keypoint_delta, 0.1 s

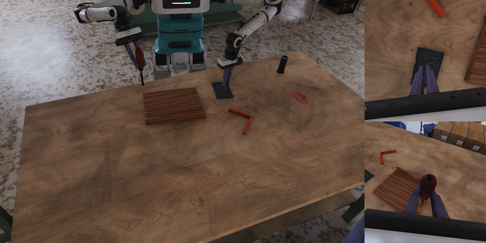R -194 671 1058, 40 71 -57, -82 0 -57, 29. L 249 870 1184, -3 100 -1, -88 -3 -48, 7. Base. Camera 1693, 0 70 71, 100 0 0

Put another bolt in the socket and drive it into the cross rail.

R500499501477501484523501516 L512516501496500504504500510 B500500500
